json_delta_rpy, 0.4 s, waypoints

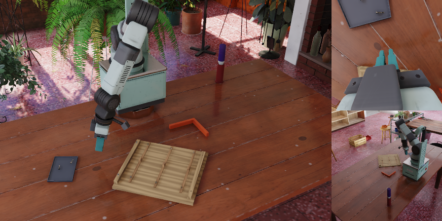R 312 -295 83, -10 -17 -98, -87 49 0, 13. Camera 1553 -698 1068, -73 42 -54, 48 88 2

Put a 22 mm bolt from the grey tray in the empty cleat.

{"arm": {"position": {"x": -8.0, "y": -34.1, "z": -2.9}, "rotation": {"roll": -3.5, "pitch": 2.2, "yaw": -17.7}, "grip": 0.17}}
